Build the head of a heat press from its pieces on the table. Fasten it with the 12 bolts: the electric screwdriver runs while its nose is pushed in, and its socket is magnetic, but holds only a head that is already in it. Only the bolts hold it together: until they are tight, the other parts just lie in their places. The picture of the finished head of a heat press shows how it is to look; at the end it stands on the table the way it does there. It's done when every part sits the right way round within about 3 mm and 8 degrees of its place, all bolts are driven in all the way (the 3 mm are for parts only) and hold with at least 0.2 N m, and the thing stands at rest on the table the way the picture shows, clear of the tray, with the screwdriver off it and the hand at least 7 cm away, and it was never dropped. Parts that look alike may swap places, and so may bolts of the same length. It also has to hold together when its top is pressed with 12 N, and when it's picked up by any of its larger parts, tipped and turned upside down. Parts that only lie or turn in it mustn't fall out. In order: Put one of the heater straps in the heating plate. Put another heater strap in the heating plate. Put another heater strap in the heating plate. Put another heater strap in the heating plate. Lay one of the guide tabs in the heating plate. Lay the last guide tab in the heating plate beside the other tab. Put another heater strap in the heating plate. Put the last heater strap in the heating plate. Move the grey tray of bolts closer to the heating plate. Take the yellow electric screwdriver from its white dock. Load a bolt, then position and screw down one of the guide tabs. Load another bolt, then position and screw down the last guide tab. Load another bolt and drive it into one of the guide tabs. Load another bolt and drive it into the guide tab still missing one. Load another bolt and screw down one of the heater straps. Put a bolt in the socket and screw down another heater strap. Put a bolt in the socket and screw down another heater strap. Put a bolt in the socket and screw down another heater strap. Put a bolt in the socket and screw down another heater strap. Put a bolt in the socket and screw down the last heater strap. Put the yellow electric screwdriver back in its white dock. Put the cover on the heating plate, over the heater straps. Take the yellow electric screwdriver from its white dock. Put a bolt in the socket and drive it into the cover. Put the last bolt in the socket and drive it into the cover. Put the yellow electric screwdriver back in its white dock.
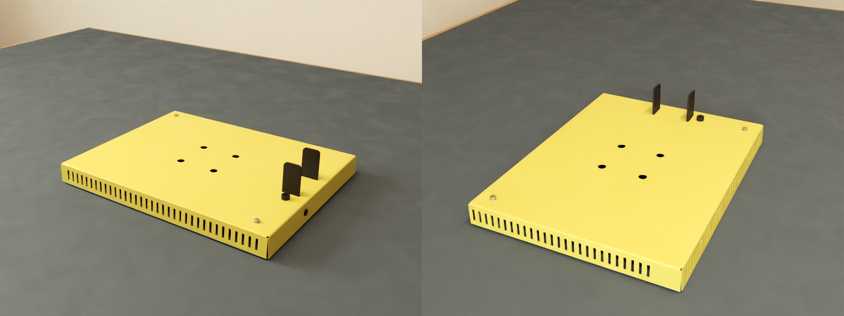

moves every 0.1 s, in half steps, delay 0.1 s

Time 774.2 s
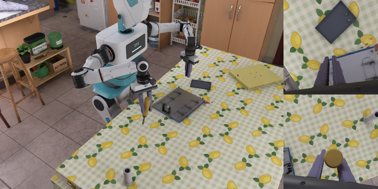C537 R501732513506599484409499459031e423678516 L576762643500600500560500420009e574700719

R465484406491542505500
R466482404489542504500
R468480405488544503500e508490501
R470478406488542503500
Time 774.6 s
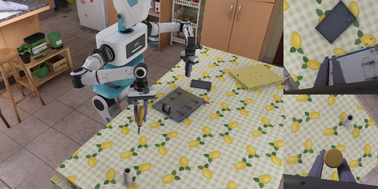C537 R493729491497598479401494491031e422678516 L576762643500600500560500420009e574700719

R472476406487542501500
R470480406487542501500
R468484405484540502500
R468484405482540501500
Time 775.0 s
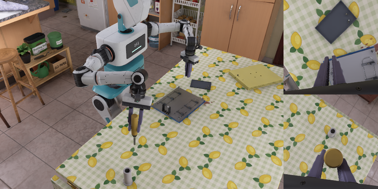C537 R485725470487596474403493524031e426676516 L576762643500600500560500420009e574700719

R470484406483538499500
R472488415483534499500
R477502433485528500500
R490528458489518500500
